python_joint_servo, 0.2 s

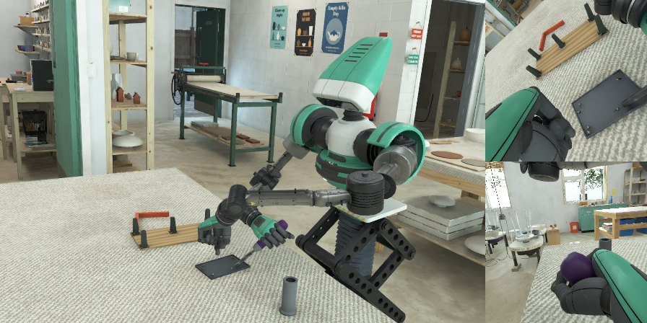R joints 33 27 -49 98 104 -60 -28, 335 86 80, -58 53 -62, 38 85 37, 0, tips 35 63 103, 20 35 71, 5 36 68, -9 33 63, -22 32 60. L joints 87 32 -88 70 111 -58 -53, 585 71 95, 0 1 -100, -15 99 1, 0, tips 21 -44 81, 17 -47 124, 6 -43 74, -10 -40 66, -22 -39 60. Torso joints 228. Base. Camera 1120 1154 686, -47 -84 -25, -88 48 5
right.servo_j([0.578, 0.472, -0.850, 1.719, 1.823, -1.054, -0.494])
right.gripper.move(0.000)
right.move_thumb(0.035, 0.063, 0.103)
right.move_index(0.020, 0.035, 0.071)
right.move_middle(0.005, 0.036, 0.068)
right.move_ring(-0.009, 0.033, 0.063)
right.move_little(-0.022, 0.032, 0.060)
left.servo_j([1.522, 0.565, -1.538, 1.227, 1.937, -1.006, -0.920])
left.gripper.move(0.000)
left.move_thumb(0.021, -0.044, 0.081)
left.move_index(0.017, -0.047, 0.124)
left.move_middle(0.006, -0.043, 0.074)
left.move_ring(-0.010, -0.040, 0.066)
left.move_little(-0.022, -0.039, 0.060)
torso.move(0.228)
base.move(0.000, 0.000, 0.000)

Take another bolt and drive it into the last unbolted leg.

right.servo_j([0.587, 0.467, -0.849, 1.709, 1.821, -1.058, -0.496])
right.move_thumb(0.034, 0.065, 0.102)
right.move_index(0.021, 0.045, 0.054)
right.move_middle(0.006, 0.045, 0.057)
right.move_ring(-0.010, 0.044, 0.054)
right.move_little(-0.023, 0.042, 0.050)
left.servo_j([1.522, 0.566, -1.538, 1.228, 1.937, -1.005, -0.920])
left.move_index(0.017, -0.048, 0.125)
